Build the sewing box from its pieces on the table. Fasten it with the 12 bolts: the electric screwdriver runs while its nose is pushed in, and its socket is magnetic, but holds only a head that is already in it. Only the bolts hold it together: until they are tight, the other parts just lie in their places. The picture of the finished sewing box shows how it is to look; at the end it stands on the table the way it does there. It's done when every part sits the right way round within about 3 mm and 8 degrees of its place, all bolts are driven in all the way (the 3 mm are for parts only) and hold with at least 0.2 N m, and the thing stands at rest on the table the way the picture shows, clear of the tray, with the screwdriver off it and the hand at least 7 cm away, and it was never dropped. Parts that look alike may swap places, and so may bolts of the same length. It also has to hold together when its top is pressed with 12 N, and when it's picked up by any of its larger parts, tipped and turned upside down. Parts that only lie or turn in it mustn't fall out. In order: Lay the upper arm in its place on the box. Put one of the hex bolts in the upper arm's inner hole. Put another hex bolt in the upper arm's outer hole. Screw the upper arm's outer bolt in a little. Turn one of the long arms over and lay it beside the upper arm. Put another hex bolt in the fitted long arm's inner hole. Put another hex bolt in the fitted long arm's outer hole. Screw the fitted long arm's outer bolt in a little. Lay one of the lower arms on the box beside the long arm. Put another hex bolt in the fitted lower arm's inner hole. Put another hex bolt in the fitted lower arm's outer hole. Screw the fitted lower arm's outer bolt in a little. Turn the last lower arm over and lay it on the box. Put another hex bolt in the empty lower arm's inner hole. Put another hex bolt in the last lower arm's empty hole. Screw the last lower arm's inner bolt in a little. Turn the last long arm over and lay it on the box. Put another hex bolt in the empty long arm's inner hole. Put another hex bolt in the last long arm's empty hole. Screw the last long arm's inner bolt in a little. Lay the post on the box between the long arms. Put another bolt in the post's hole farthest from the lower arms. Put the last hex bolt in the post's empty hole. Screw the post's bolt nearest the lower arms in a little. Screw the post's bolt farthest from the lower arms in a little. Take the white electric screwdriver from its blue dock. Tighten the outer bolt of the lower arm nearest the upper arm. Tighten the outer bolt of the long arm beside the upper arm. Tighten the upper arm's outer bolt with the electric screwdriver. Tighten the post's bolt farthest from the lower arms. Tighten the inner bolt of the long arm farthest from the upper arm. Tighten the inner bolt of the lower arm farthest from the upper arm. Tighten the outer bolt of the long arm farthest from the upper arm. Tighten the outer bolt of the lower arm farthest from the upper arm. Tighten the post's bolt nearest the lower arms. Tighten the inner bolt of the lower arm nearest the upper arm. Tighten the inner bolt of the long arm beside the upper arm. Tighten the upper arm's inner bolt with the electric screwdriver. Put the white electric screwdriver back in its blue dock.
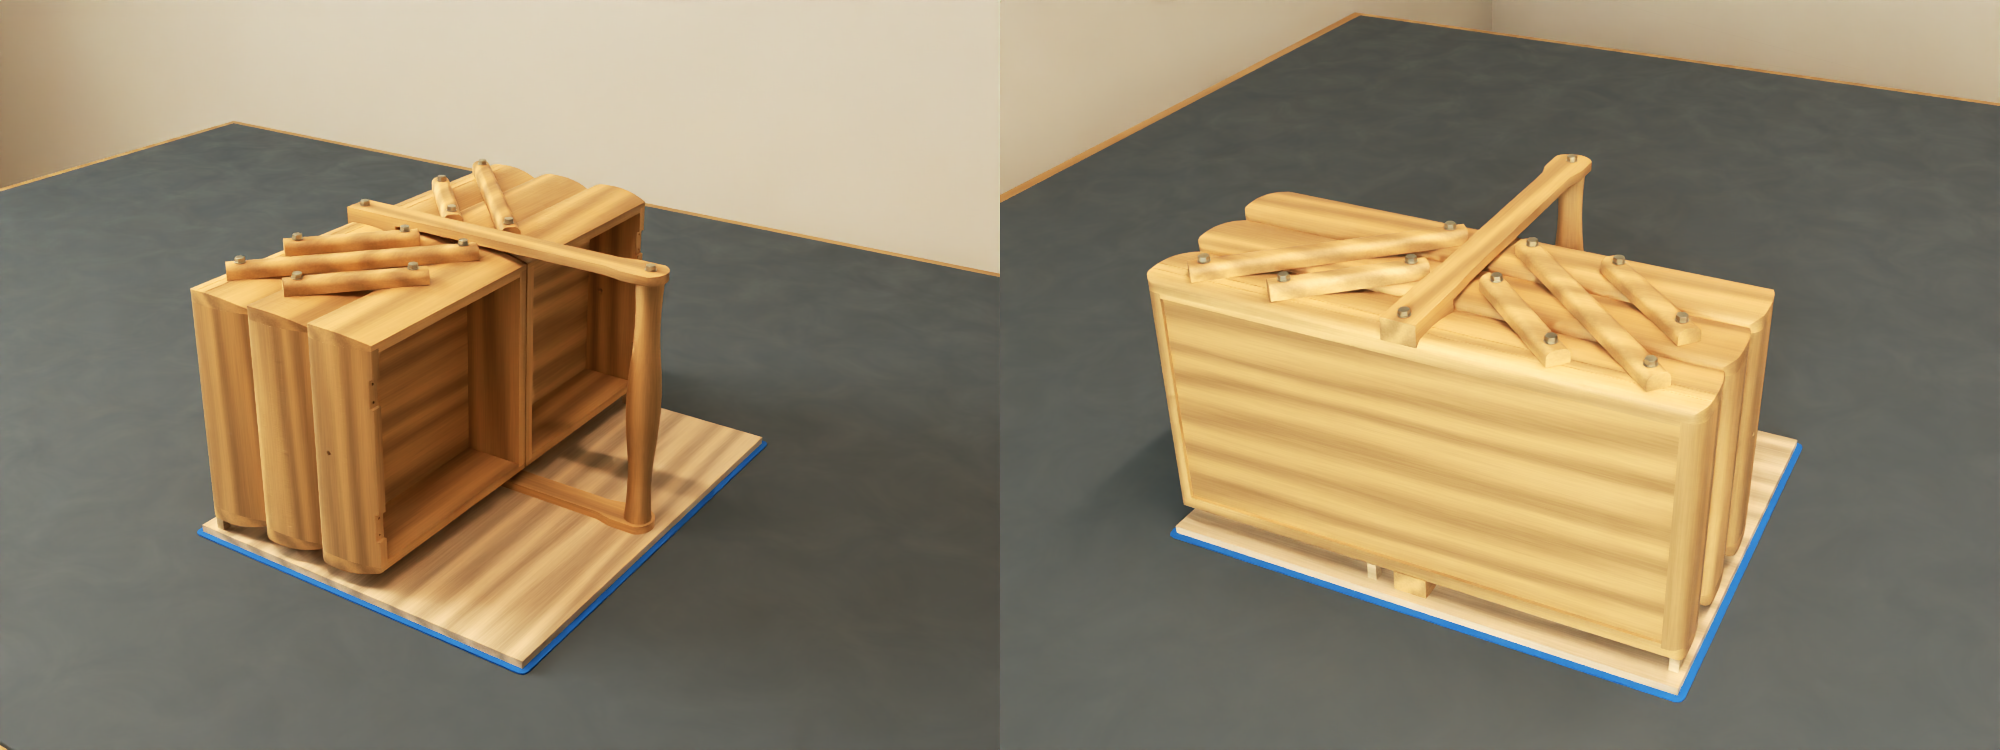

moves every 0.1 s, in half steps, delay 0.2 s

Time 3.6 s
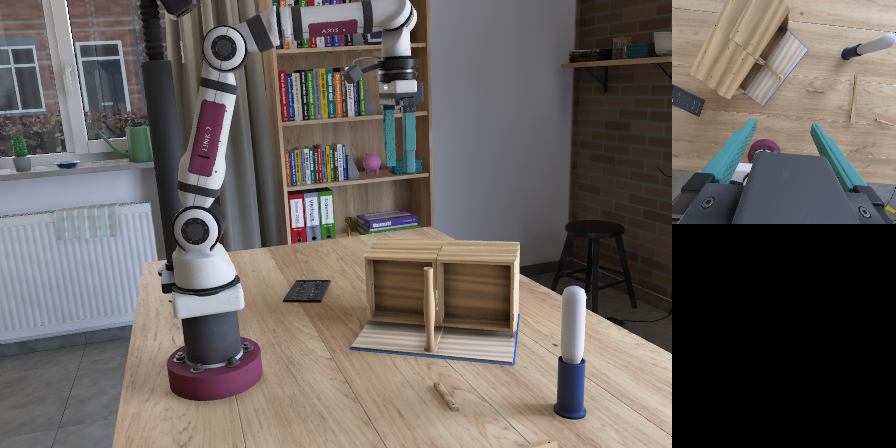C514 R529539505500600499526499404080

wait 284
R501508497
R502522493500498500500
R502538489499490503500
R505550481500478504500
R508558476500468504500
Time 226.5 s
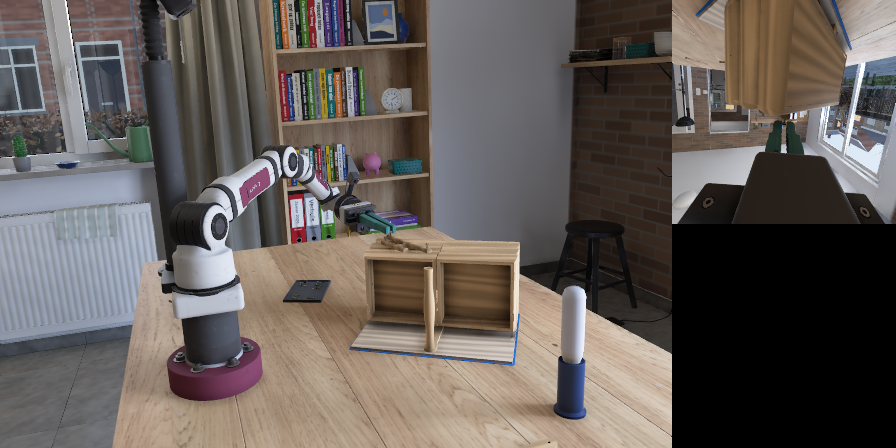C514 R529583570554514417584500554006

hold
R497502499
hold
R501500502
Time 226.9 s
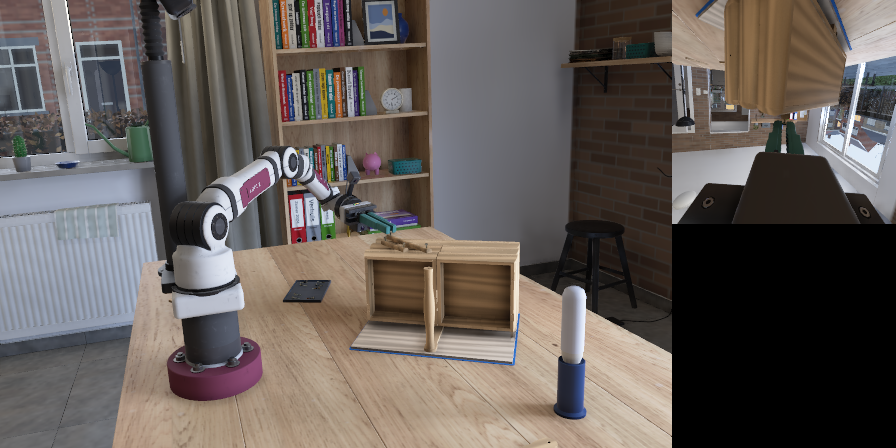C514 R529583570554514417584500554006

R501500502
R501502502
hold
hold
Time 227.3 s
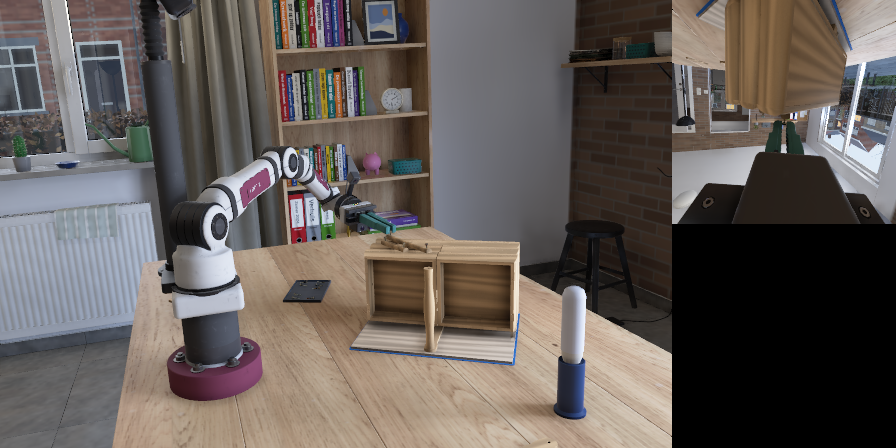C514 R529583570554514417584501554006

hold
hold
hold
hold
hold
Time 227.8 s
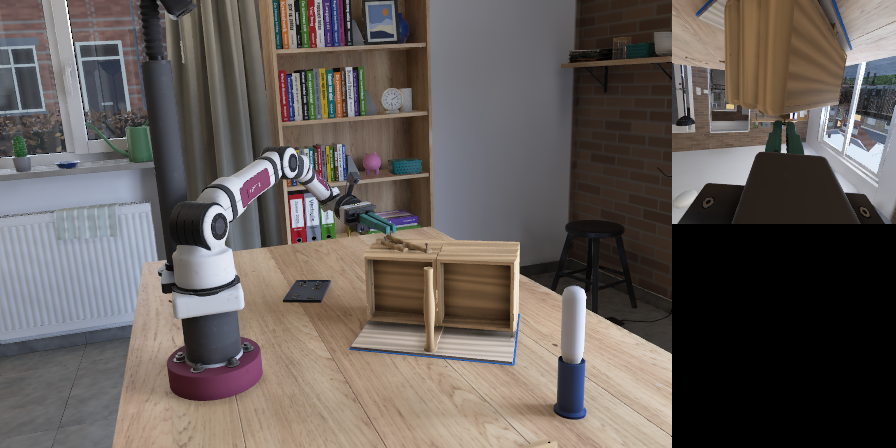C514 R529583570554513417584500554006

R500500500
hold
R501500502
R503500501
R504500499
R502500499
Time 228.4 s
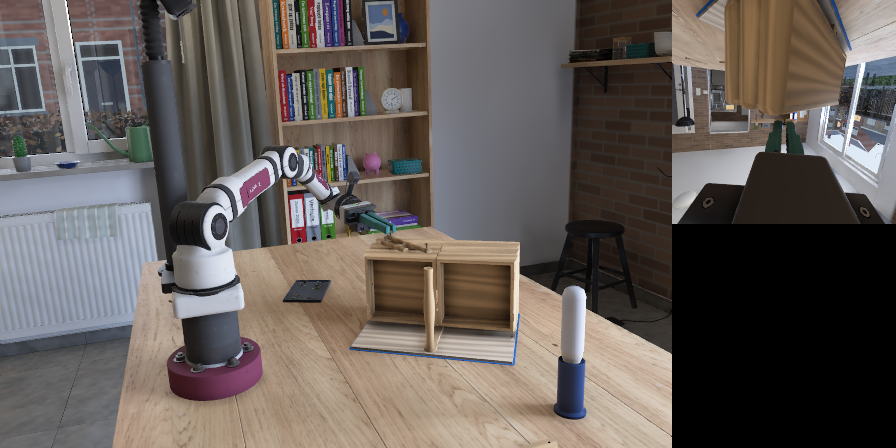C514 R529583571554514417584500554006

R496502501
hold
R501502502
R502502499
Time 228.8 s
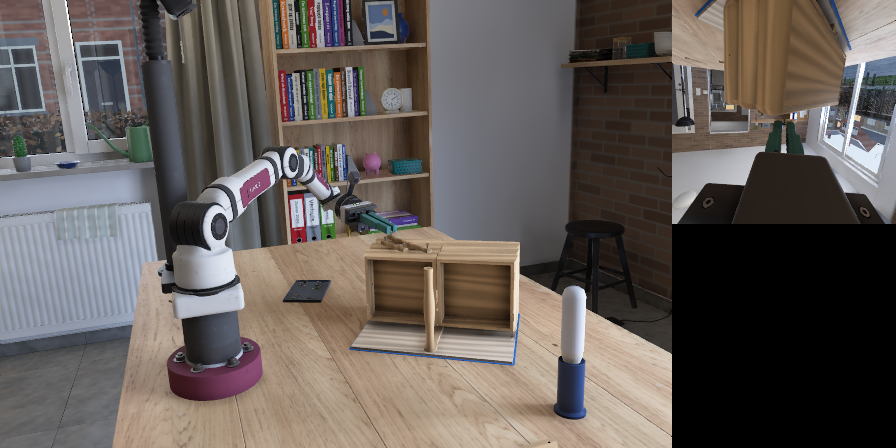C514 R530583571554514417584500554006

R499502496
hold
R498502501
hold
